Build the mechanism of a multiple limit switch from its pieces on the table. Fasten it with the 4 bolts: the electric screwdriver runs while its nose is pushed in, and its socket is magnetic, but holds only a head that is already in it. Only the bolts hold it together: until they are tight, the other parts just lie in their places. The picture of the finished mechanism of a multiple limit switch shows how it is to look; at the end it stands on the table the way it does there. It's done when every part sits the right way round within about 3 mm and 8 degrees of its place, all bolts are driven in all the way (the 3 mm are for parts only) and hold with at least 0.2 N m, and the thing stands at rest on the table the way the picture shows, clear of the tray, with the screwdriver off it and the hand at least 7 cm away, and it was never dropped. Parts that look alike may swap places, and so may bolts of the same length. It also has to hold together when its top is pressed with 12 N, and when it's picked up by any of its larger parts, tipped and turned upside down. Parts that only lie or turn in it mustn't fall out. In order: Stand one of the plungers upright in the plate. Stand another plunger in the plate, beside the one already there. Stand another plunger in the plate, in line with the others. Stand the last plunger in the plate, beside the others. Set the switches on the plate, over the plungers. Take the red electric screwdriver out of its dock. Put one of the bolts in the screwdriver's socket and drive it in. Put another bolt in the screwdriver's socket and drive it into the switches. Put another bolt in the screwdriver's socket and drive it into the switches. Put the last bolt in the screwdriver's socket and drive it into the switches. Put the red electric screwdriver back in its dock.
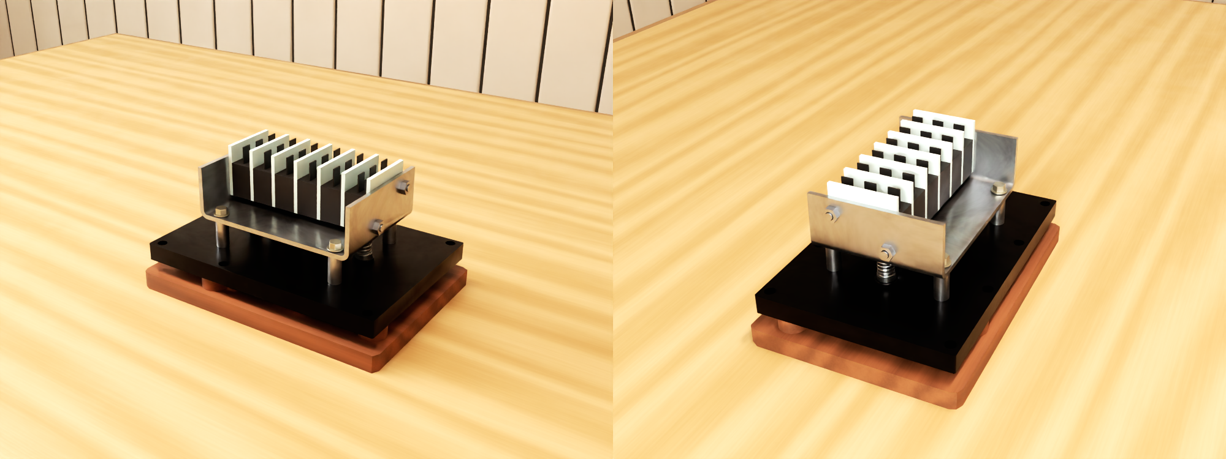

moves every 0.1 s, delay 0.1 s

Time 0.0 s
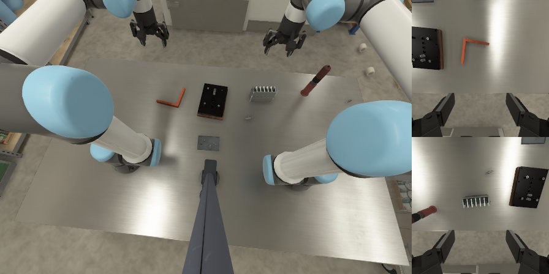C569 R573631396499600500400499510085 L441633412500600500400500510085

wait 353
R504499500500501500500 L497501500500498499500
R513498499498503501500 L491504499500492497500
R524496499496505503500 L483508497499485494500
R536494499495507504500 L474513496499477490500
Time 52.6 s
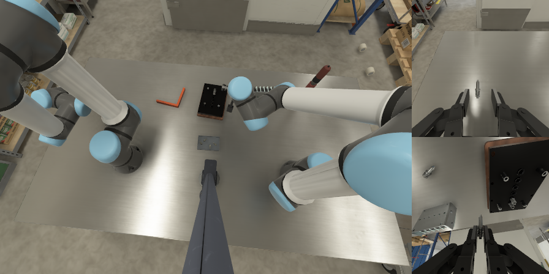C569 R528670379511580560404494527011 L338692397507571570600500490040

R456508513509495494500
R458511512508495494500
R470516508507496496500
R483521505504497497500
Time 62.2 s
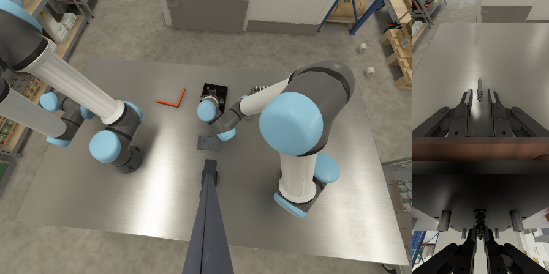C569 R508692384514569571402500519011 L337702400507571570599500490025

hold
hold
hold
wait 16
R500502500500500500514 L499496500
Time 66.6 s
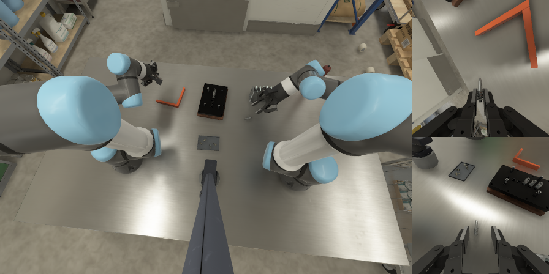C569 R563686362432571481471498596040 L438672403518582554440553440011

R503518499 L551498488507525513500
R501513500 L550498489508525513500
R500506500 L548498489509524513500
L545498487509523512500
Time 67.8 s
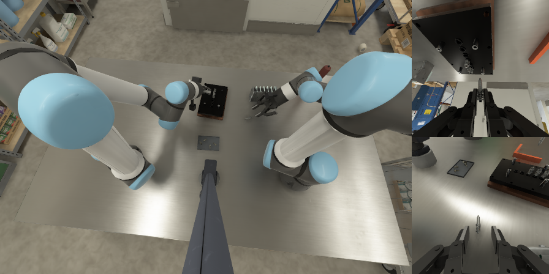C569 R564692362432570480473500596040 L501673381535570562411504545011

L521515492505511504500
L512517496503506502500
L505516498
L501512499500501500500
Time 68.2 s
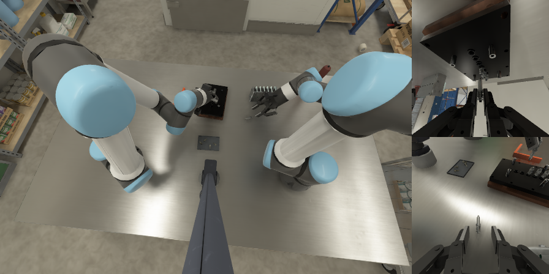C569 R564692362432570480473500596040 L506679379537569562414500552011

hold
hold
L500500500
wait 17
L501504500
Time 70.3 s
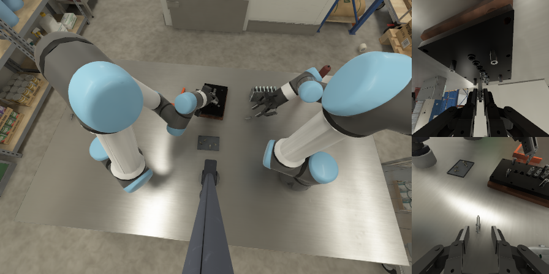C569 R564692362432570480473500596040 L506680379538569562415500552011

L501509500
L501512500500499500500
L501511500
L501510501
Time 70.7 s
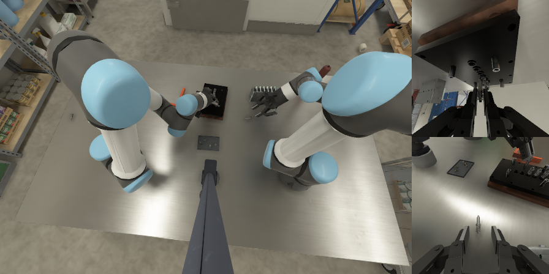C569 R564692362432570480473500596040 L506685379537569562414500552011

L501509501
L500508500
L500508500
L500508500
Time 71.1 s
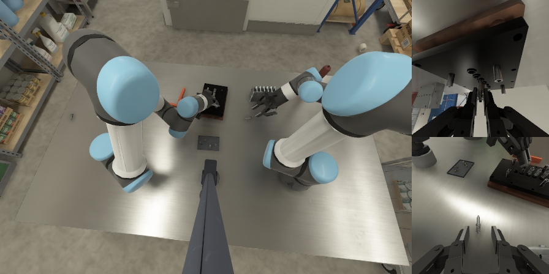C569 R564692362432570480473500596040 L506688379537569562414500552011

L500508500
L500508500
L500508500
L500506500
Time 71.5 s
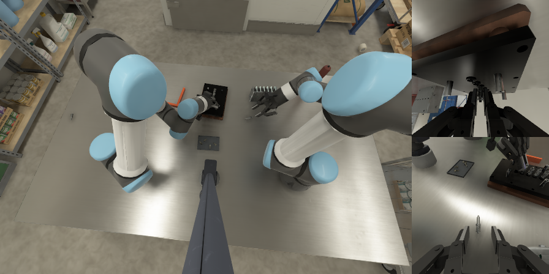C569 R564692362432570480473500596040 L506692379537569562414500552011

hold
L500502500
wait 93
R499503499500500500488
R495510496
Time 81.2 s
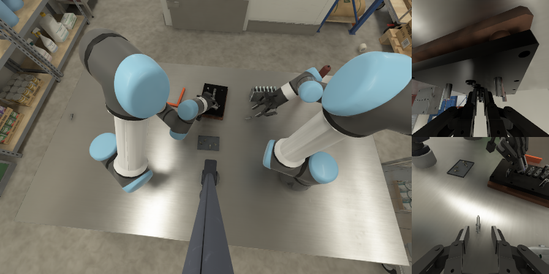C569 R564692362432570481473500596040 L506692379537569562414500552011

R492516494
R493517494
R495516496
R497514498
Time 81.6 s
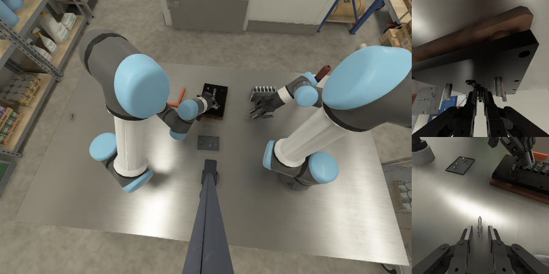C569 R561698360432570480472500596028 L506692379537569562414500552011

R498510499
R499505500
R500501500501500500472
hold
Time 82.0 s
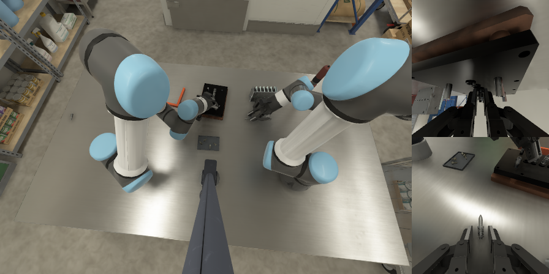C569 R561702359431570480472500596028 L506692379537569562414500552011

hold
hold
hold
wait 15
R499498500 L500502500500500500515
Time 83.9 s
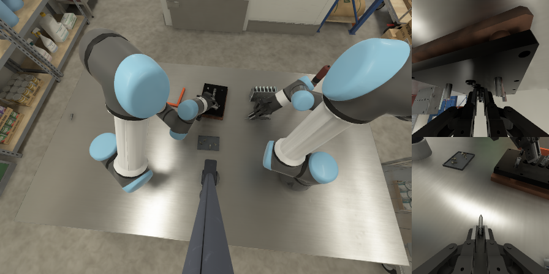C569 R561702359431570481472499596011 L506692379537569562414500552011

R500489499 L500502500500500500510
R499477499500499499500
R497467501501497498500
R493466502502494496500 L500496500
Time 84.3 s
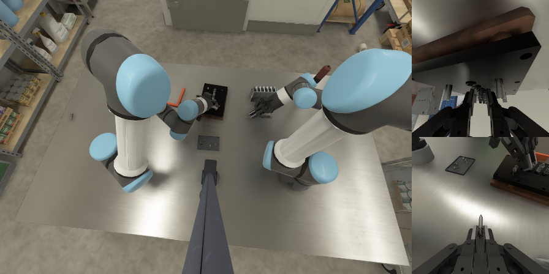C569 R560691359434572480470499595011 L506692379537569562414500552021

R488471503504490492500 L500487501
R483480504506485487500 L499475501497500501500
R478487506508480483500 L498464501492500504500
R473492508511478481500 L491462499489500506500
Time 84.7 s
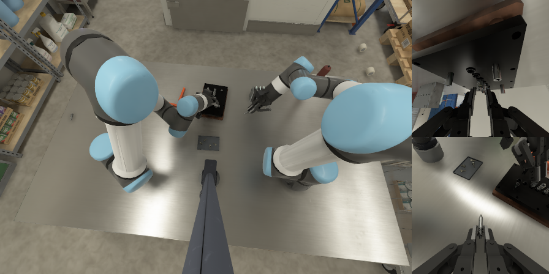C569 R553684361452584475451498587011 L506683380536573559414500551021

R471494508513478480500 L476473498487498506500
R470493508516479480500 L462488497487497505500
R470493508518480481500 L455498495488497504500
R470493508519480481500 L450502495489496503500
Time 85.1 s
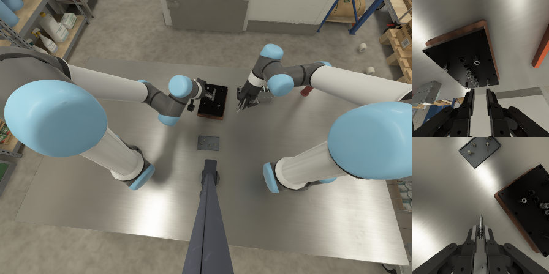C569 R540681364487598485425500566011 L492676379529584546412503548021

R469493509521480482500 L447504496489496503500
R469493509523482484500 L447503497488496503500
R469493508525483486500 L449500497488496503500
R467491509527484487500 L449498497489496504500
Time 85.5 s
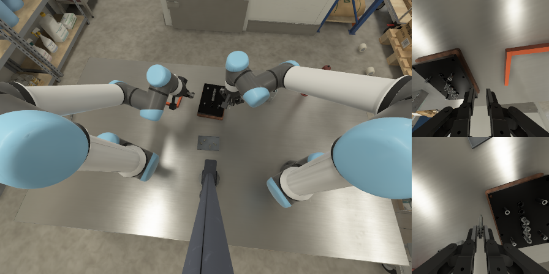C569 R525677368514596522409504541011 L466677377523592531409509541021

R465491511529485489500 L450500499489496504500
R465492512529486492500 L449502500489496504519
R468496511528488495500 L449502500489496504500
R473501509524490497500 L448501499488496504500
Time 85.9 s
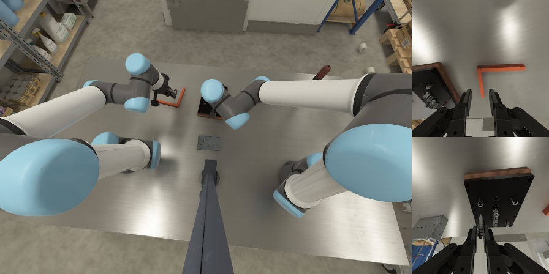C569 R511674372516580557403501525011 L447677376519596519407511536040

R483510506516493498500 L448501498488496504500
R492516504509496499500 L448501497489496504500
R498517503 L449501497489496503500
R500514501 L449502497488496504500
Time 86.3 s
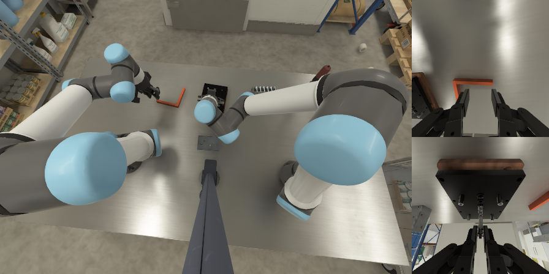C569 R506679374513570570402499519011 L425678375515599504405513528040

L448503497488496504500
L449502498489496504500
L448502499488496504500
L447502499488497504500
